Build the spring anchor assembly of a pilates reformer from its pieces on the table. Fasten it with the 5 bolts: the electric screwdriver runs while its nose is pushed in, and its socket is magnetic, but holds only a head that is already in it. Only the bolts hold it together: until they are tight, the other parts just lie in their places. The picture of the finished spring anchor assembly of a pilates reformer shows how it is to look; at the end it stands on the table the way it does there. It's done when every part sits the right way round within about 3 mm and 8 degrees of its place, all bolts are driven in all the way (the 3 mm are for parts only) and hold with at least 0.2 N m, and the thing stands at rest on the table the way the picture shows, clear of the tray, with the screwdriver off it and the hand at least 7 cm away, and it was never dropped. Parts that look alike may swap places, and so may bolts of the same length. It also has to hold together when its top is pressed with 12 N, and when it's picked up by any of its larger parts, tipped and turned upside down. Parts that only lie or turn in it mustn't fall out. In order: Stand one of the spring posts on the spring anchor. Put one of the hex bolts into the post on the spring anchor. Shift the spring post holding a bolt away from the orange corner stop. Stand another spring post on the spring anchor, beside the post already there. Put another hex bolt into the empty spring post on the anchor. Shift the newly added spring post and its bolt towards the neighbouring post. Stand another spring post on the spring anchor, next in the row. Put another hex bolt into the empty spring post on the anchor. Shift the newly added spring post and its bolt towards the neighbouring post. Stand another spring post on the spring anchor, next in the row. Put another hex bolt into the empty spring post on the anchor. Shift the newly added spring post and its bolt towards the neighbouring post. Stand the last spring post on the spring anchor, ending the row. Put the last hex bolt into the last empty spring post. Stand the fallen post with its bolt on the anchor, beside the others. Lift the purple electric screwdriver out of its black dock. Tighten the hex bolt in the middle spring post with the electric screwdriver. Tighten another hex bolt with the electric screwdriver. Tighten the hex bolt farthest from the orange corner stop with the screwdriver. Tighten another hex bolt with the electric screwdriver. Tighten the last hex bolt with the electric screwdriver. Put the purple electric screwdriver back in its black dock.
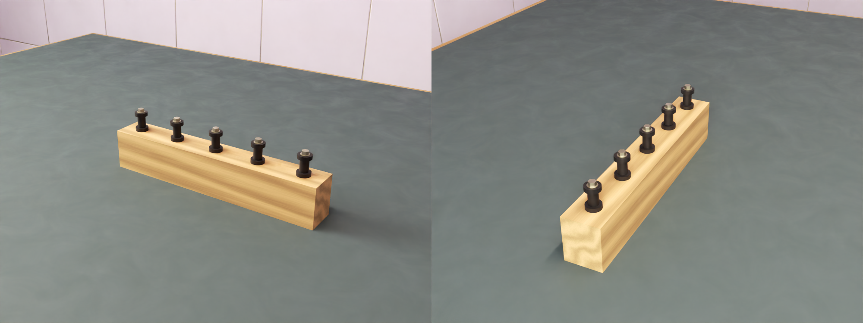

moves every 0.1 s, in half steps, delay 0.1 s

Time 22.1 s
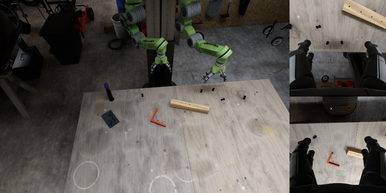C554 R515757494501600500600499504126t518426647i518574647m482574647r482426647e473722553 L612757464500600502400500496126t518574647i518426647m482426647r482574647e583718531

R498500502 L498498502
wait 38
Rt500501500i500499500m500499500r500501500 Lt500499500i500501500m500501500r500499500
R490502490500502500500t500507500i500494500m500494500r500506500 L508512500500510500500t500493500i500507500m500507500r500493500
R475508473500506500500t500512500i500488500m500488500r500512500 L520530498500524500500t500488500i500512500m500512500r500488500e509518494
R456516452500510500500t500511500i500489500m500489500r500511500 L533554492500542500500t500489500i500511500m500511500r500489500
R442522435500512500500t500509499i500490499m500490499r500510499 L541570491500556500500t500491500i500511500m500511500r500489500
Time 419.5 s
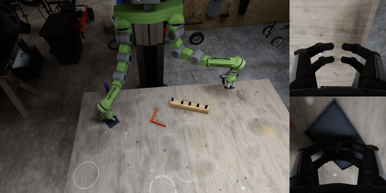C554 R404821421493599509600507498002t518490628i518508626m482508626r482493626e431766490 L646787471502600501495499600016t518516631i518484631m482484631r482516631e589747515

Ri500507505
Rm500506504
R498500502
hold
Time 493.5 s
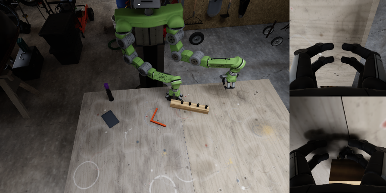C554 R541822465501600499597499476044t518470631i518530631m482530631r482470630e483771515 L647787471502600501495499600016t518516631i518484631m482484631r482516631e589749514

R488498519
R488500519
R488500519
R490500519
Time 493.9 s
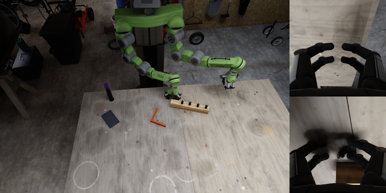C554 R539822469501600499597499476044t518470631i518530631m482530631r482470630e480772518 L647787471502600501495499600016t518516631i518484631m482484631r482516631e589749514

R490498519
R488498519
R488498517
R488500519
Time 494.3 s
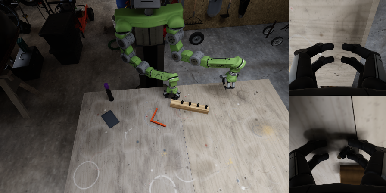C554 R537822472501600499597499476044t518470631i518530631m482530631r482470630e478773521 L647787471502600501495499600016t518516631i518484631m482484631r482516631e589749514

R490498519
R488498521
R488498519
R488500519
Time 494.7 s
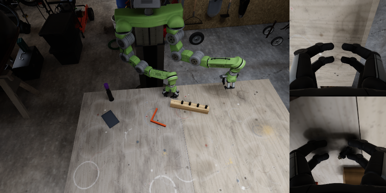C554 R535822476501600499597499476044t518470631i518530631m482530631r482470630e475774523 L647787471502600501495499600016t518516631i518484631m482484631r482516631e589749514

R488502519
R488500519
R490498519
R490500519
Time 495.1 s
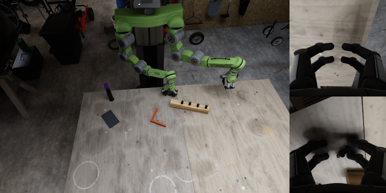C554 R533822480501600499597499476044t518470631i518530631m482530631r482470630e472775526 L646787471502600501495499600016t518516631i518484631m482484631r482516631e589749514

R490498519
R489498517
R491498512
R494500508
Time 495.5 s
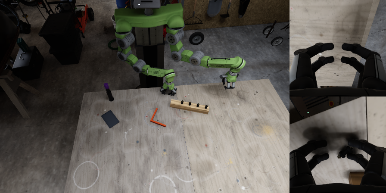C554 R531822483501600499597499476044t518470631i518530631m482530631r482470630e470775528 L647787471502600501495499600016t518516631i518484631m482484631r482516631e589749514

hold
hold
hold
hold
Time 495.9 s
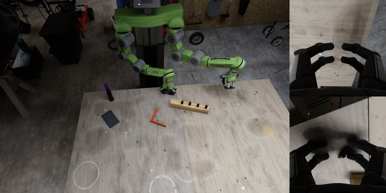C554 R531822484501600499597499476044t518470631i518530631m482530631r482470630e469775529 L647787471502600501495499600016t518516631i518484631m482484631r482516631e589749514

hold
hold
hold
hold
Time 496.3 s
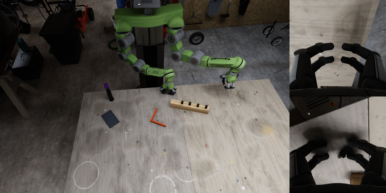C554 R531822484501600499597499476044t518470631i518530631m482530631r482470630e469775529 L646787471502600501495499600016t518516631i518484631m482484631r482516631e589749514

hold
hold
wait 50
R498492502 L498490502
R498478502e500480500 L498476502
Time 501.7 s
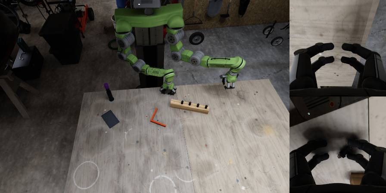C554 R531822484501600499597499476044t518470631i518530631m482530631r482470630e469775529 L646787471502600501495499600016t518516631i518484631m482484631r482516631e589749514

R498462502e500462500 L498458502
R498450502e500450500 L497448503
R498450502e500450500 L497450503
R498458500 L498460500
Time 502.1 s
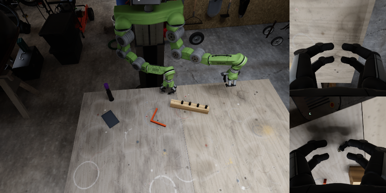C554 R531814484501600499597499476044t518470631i518530631m482530631r482470630e469769529 L647779471502600501495499600016t518516631i518484631m482484631r482516631e589742514

R498474500e502474500 L498474500
hold
hold
hold
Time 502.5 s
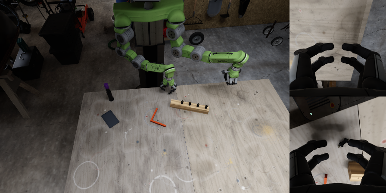C554 R531809484501600499597499476044t518470631i518530631m482530631r482470630e469763529 L647775471502600501495499600016t518516631i518484631m482484631r482516631e589736514

hold
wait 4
Rt500502500i500499500
R498498502500492500500t500507500i500495500m500495500r500505500
R500498500500478500500
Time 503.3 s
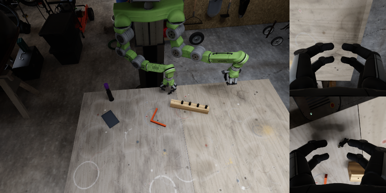C554 R531809484501600499597499477042t518471631i518529631m482530631r482470630e469763529 L647775471502600501495499600016t518516631i518484631m482484631r482516631e589736514

R500498500500462500500i500495500m500495500r500505500
R502496498500448498500i500496500m500496500r500505500
R502496498500438498500t500501500i500497500m500497500
R501496496500432500500t500501500
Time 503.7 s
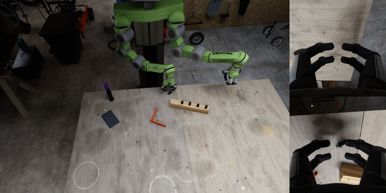C554 R532809483502600500600498506031t518477631i518524631m482524630r482477630e470763528 L647775471502600501495499600016t518516631i518484631m482484631r482516631e589736514

R500498498500430500500t500500499i500496499m500496499r500503499
R500498498500432500500t500503498i500492497m500492497r500507497
R500498498498432500500t500505498i500489496m500489496r500510496
R501496496498432500500t500500501i500502501m500502501r500498501
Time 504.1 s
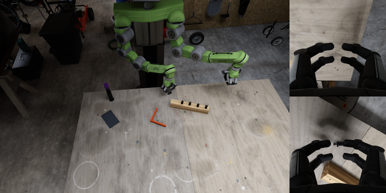C554 R533809483501600501585499553023t518479629i518518629m482518629r482482629e471765527 L647775471502600501495499600016t518516631i518484631m482484631r482516631e589736514

R499496496500430500500
R499496496500432500500e508514492
R500498498500432500500
R500498498500432500500e505504495
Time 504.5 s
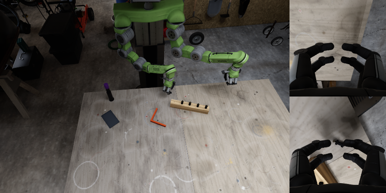C554 R533809482500600501550499587026t518478630i518521630m482521630r482479630e472767526 L646775471502600501495499600016t518516631i518484631m482484631r482516631e589736514

R502494498500430498500i500501500
R500498500500430500500m500501500e502494498
R500498498500432500500
R500496498500432500500
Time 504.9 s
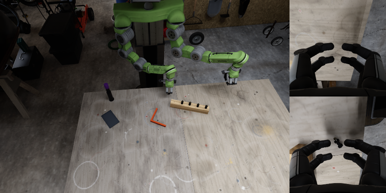C554 R534808482500600502503498600028t518478631i518522630m482522630r482479630e473767526 L647775471502600501495499600016t518516631i518484631m482484631r482516631e589736514

R500500498500436500500e503500497
R500500498500440498500
R500508500500454498500
R498520500500472500500e498506500
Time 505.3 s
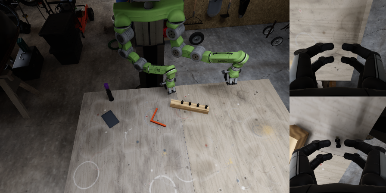C554 R534808482500600502459498591028t518478631i518522630m482522630r482479630e473767525 L647775471502600501495499600016t518516631i518484631m482484631r482516631e589736514

R498518500498488500500
R498510500
R498502502
R498498502500500500500
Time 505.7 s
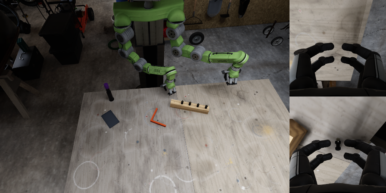C554 R534811482499600501452499588028t518478631i518522630m482522630r482479630e473768525 L647775471502600501495499600016t518516631i518484631m482484631r482516631e589736514

hold
hold
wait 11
R494508501t500501500i500499500m500499500
R490526500500502500500
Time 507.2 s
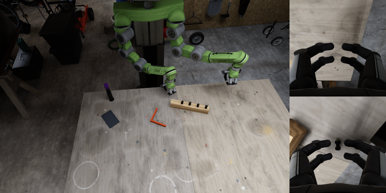C554 R534811482499600501452498588028t518478631i518522630m482522630r482479630e473768525 L647775471502600501495499600016t518516631i518484631m482484631r482516631e589736514

R489538498t500501500r500501500
R493542497500502498500t500503498i500495498m500495498r500505498
R496536499t500506497i500492496m500492496r500509496
R496528501t500507497i500490496m500490496r500510496
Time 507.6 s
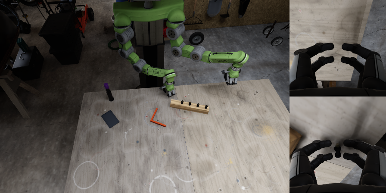C554 R533819481499600502453498588022t518480630i518519630m482519629r482481629e472771526 L647775471502600501495499600016t518516631i518484631m482484631r482516631e589736514

R496516501t500499502i500503502m500502502r500497502
hold
hold
Rm500503501
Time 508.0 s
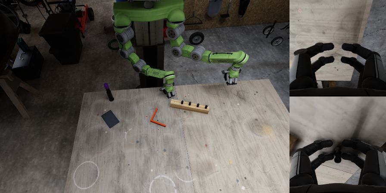C554 R533822481500600501453499588021t518481630i518519630m482518630r482482630e471773526 L647775471502600501495499600016t518516631i518484631m482484631r482516631e589736514

Rt500499500i500501500
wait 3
Rt500503500i500498500m500498500r500502500
Rt500506500i500495500m500495500r500505500
Rt500505500
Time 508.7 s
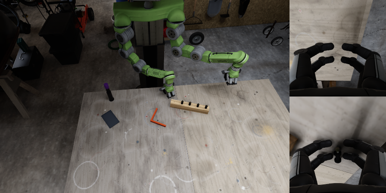C554 R533822481500600501453499588021t518482631i518519630m482519631r482481630e471773526 L647775471502600501495499600016t518516631i518484631m482484631r482516631e589736514

Rt500504500i500495500m500495500r500505500
Ri500495500m500495500r500505500
Rt500502500i500495500m500495500r500505500
Rt500503500i500495500m500495500r500505500
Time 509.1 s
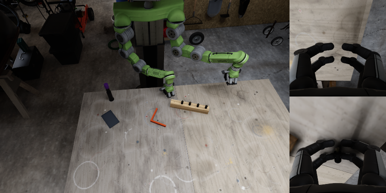C554 R533822481500600501453499588010t518487631i518513630m482513631r482487631e471773526 L647775471502600501495499600016t518516631i518484631m482484631r482516631e589736514

Rt500504500i500495500m500500499r500500499
Rt500504500i500495500m500500499r500499500
Rt500504500i500495500
Rt500504500i500496500
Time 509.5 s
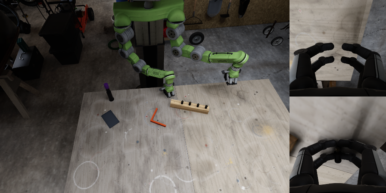C554 R533822481500600501453499588001t518491631i518507631m482513631r482487631e471773526 L647775471502600501495499600016t518516631i518484631m482484631r482516631e589736514

Rt500504500
Rt500500499i500498499m500498499r500503499
Rt500500498i500497498m500497499r500504498
Rt500501498i500496498m500496499
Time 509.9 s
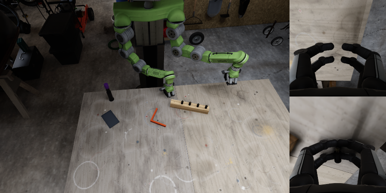C554 R533822481500600501453499588000t518493631i518506631m482512630r482487631e471773526 L647775471502600501495499600016t518516631i518484631m482484631r482516631e589736514

Rt500502499r500504498
hold
Rr500503499
hold
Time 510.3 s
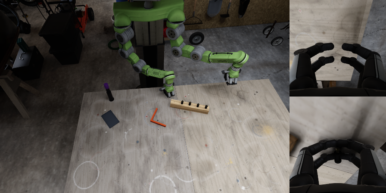C554 R533822481500600501453499588000t518492631i518505631m482512631r482488630e471773526 L647775471502600501495499600016t518516631i518484631m482484631r482516631e589736514

Rr500503499
hold
hold
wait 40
R498494502
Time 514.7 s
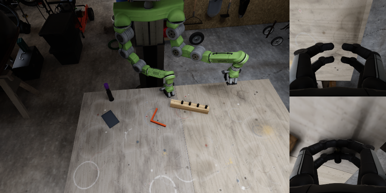C554 R533822481500600501453499588000t518492631i518505631m482512631r482488631e471773526 L647775471502600501495499600016t518516631i518484631m482484631r482516631e589736514

R498484502
R498470500500502500500
R498458500500506500500
R498458500500520500500
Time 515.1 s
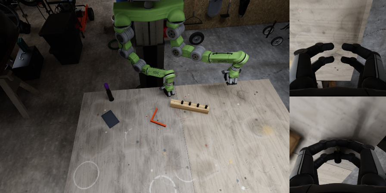C554 R533818481500600501454499589000t518492631i518505631m482512631r482488631e471772526 L647775471502600501495499600016t518516631i518484631m482484631r482516631e589736514

R496468501500538500500
R494480499500554500500
R491490498500564500500
R491494498500570500500
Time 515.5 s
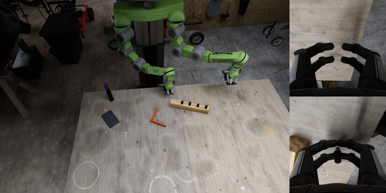C554 R532812480500600501481499598000t518492631i518505631m482512631r482488631e471769526 L647775471502600501495499600016t518516631i518484631m482484631r482516631e589736514

R492496500502572500500
R494494499500572500500
R492496500500572500500
R492494500500572500500
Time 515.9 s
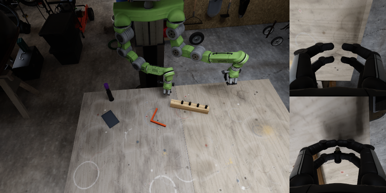C554 R530812479501600501532499595000t518492631i518505631m482512631r482488631e470766526 L647775471502600501495499600016t518516631i518484631m482484631r482516631e589736514

R492496500500572500500
R493494497500572500500
R491496498500572500500e498494498
R491494498500572500500
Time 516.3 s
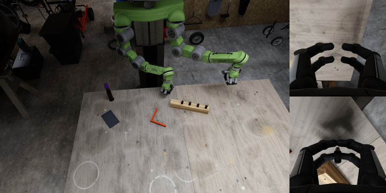C554 R529811478501600500574499567000t518492631i518505631m482512631r482488631e469763527 L647775471502600501495499600016t518516631i518484631m482484631r482516631e589736514

R491494498500572500500
R491494498500572500500
R492496500500574500500
R491494498500574500500
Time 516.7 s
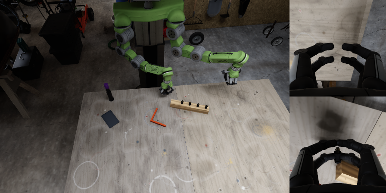C554 R527810477501600500598499521000t518492631i518505631m482512631r482488631e468761527 L647775471502600501495499600016t518516631i518484631m482484631r482516631e589736514

R492496500500572500500
R494494499500572500500
R492494500500572500500
R491494498502572498500e496492499
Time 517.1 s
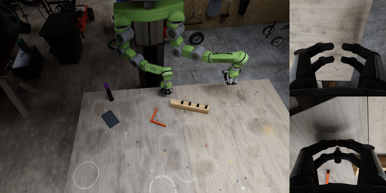C554 R525809477501600499595499469000t518492631i518505631m482512631r482488631e467758527 L647775471502600501495499600016t518516631i518484631m482484631r482516631e589736514

R491494496503572497500
R493488489510568491500
R496482480518564481500
R501476469527552467500
